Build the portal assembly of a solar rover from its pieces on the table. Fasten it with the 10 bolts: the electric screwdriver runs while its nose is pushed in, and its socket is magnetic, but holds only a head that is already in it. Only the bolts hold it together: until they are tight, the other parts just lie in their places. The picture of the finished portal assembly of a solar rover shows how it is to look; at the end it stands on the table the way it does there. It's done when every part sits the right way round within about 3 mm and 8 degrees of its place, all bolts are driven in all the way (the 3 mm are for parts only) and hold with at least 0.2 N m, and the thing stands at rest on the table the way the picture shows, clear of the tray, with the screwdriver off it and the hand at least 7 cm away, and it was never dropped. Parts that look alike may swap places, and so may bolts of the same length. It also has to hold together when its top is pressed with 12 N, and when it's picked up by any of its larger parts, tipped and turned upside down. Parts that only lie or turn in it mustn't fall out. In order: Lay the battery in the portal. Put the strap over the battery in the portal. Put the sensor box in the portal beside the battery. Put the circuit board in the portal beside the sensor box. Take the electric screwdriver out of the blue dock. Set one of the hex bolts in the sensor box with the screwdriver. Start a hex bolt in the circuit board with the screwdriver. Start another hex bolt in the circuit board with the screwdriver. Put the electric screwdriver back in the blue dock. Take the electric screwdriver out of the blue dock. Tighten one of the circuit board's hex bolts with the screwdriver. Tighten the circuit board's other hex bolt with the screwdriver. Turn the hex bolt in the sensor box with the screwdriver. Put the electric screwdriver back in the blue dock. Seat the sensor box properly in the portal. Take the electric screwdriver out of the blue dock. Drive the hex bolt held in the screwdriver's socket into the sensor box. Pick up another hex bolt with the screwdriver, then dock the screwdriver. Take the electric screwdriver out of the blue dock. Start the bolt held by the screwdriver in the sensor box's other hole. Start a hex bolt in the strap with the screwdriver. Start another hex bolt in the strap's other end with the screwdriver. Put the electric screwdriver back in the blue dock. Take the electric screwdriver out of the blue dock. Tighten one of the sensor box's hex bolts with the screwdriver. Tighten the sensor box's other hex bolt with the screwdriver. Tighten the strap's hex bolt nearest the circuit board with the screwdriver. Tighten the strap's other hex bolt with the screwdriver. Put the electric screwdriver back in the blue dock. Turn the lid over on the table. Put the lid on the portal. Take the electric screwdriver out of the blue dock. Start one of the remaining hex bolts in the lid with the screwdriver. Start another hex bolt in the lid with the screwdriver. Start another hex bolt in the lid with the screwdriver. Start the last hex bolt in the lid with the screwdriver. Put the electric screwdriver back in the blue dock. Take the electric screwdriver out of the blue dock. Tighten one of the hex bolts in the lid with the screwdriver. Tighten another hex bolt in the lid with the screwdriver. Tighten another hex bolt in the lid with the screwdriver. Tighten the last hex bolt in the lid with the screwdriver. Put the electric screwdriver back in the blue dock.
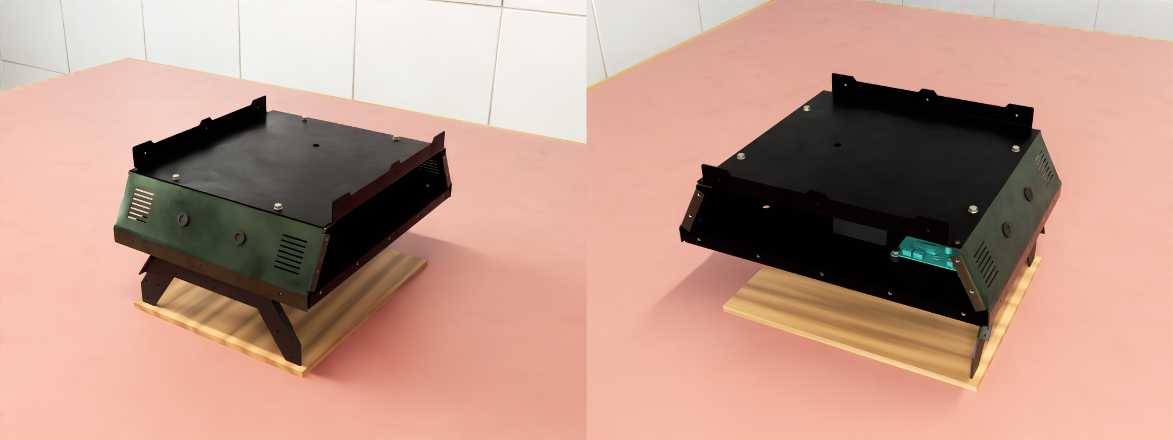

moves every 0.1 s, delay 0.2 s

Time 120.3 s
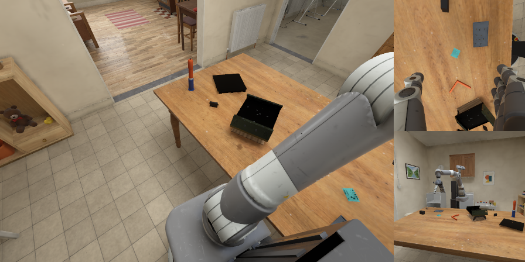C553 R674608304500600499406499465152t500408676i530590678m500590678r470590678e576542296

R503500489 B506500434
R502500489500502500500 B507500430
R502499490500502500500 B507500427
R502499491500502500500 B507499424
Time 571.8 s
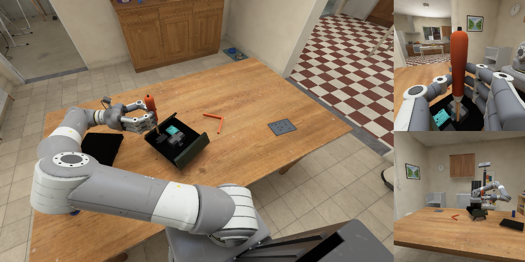C553 R457624364600504507506509401023t500474675i530520678m500520678r470521677e436583281

R551502506503513509500e513481518
R551504506504513509500e506492513
R548507506504513509500e499506511
R545509507505513508500e496514513
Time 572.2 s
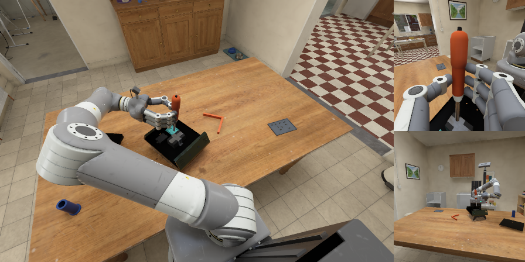C553 R480624367597518486484512402023t500474675i530519678m500520678r470521677e443572291

R545511507505513508500e495516517
R547512507505513508500e497515521
R547512507506513507500e500514524
R547512506507512507500e501517526
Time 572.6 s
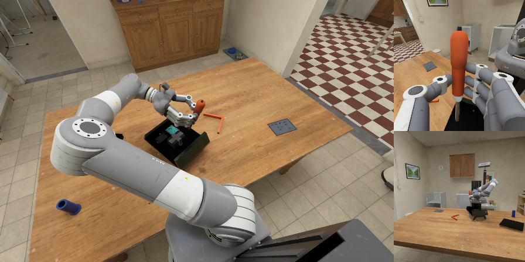C553 R501629369589531467461515409023t500474675i530520678m500520678r470521677e442577298

R548511505507512507500e500525528
R549511505507513506500e501532533
R549511506507512506500e505535537
R550510506507512505500e511537540
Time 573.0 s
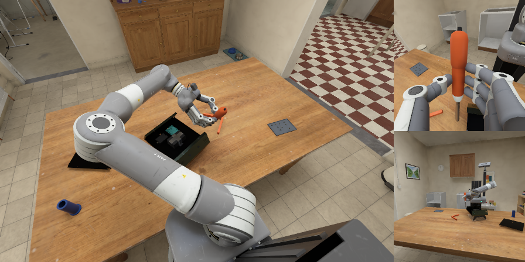C553 R522635371577545454442518421023t500474675i530520678m500520678r470521677e442585310

R549509505508512505500e516538543
R548510505508512505500e522538544
R548511505508512504500e529531543
R549511505508512503500e534528542
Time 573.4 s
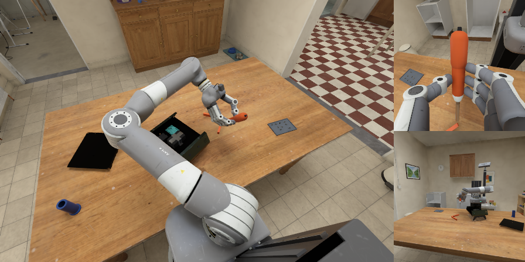C553 R544640374562556445425520437023t500474675i530520678m500520678r470521677e447601329

R549512504508512503500
R548516503509513503500
R548516504509513502500
R547516504509512502500
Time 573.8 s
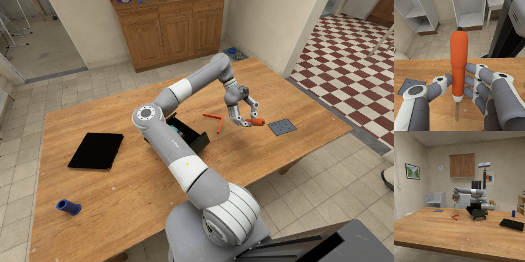C553 R565646376546567442413522456023t500474675i530520678m500520678r470521677e463612347

R545518503509511501500e544516525
R544520503509511500500e544524523
R543520504509511500500
R543520505509511500500
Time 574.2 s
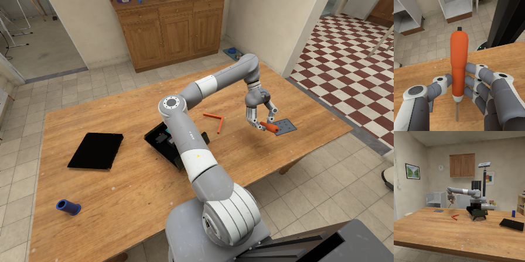C553 R585653377532576443405523477023t500474675i530520678m500520678r470521677e483614361

R539521504508511500500e545521513
R533519505507509500500
R521520503505506500500e525519504
R510519501
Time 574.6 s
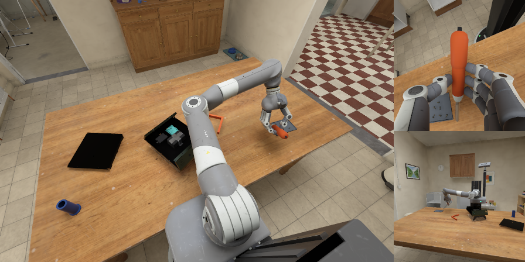C553 R604662380522583448403524498023t500474675i530520678m500520678r470521677e503622368

R503519500
R500515500
R499506499
R499501500
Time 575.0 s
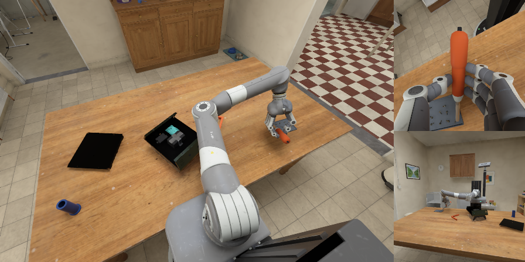C553 R611673380519585451403524504023t500474675i530520678m500520678r470521677e511630369

hold
hold
hold
hold
